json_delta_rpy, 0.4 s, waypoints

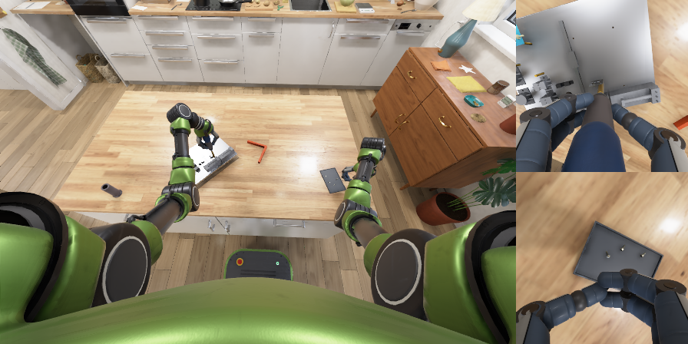R 532 -444 73, 4 28 -96, 71 67 22, 0, tips 0 -4 128, 12 4 130, -12 3 130. L 668 278 165, 0 0 -100, 46 -89 0, 19, tips 0 17 144, 12 -18 146, -12 -20 146. Base. Camera 102 2 876, 50 2 -87, 4 -100 0

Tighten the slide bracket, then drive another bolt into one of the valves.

{"right": {"position": {"x": -0.4, "y": -0.3, "z": 0.1}, "thumb": {"thumb_x": 0.0, "thumb_y": 0.9, "thumb_z": -0.2}, "index": {"index_x": 0.0, "index_y": -1.7, "index_z": -1.0}, "middle": {"middle_x": 0.0, "middle_y": -2.0, "middle_z": -1.5}}, "left": {"position": {"x": -0.9, "y": 0.3, "z": -9.4}, "grip": 0.03, "thumb": {"thumb_x": 0.0, "thumb_y": -28.5, "thumb_z": -15.0}, "index": {"index_x": 0.0, "index_y": 22.5, "index_z": -9.3}, "middle": {"middle_x": 0.0, "middle_y": 27.0, "middle_z": -12.0}}, "base": {"forward": 0.1, "left": 0.0, "turn_left": 0.0}}
